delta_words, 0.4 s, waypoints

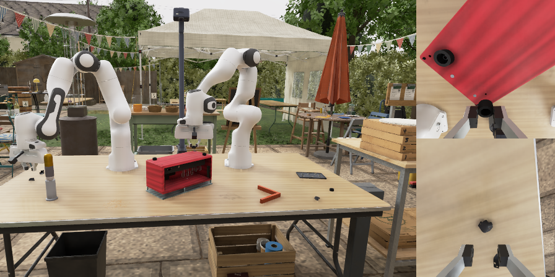R -904 454 1412, 1 100 0, -98 1 21, 32. L -68 327 1472, -1 100 0, -100 -1 -7, 20. Camera 1281, 0 19 98, 100 -2 0

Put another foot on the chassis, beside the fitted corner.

R down 5 tipaway 0 L right 0 close 3
